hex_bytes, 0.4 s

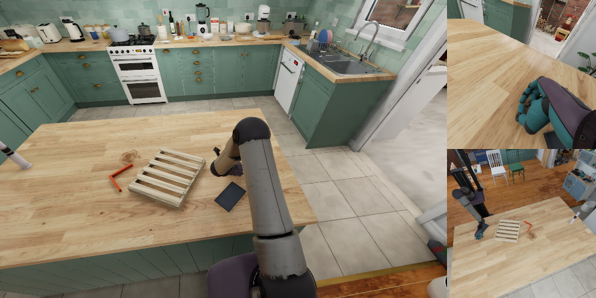R 57 799 620, -11 93 36, 94 -3 35, 0, tips 17 38 105, 19 54 107, 7 43 69, -10 41 62, -21 40 56. Base. Camera 809, 0 71 70, 100 0 0

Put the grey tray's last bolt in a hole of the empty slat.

7DE7587A57F58177FCFF38008008007FF7F37FB800800800800800800800800800800800800
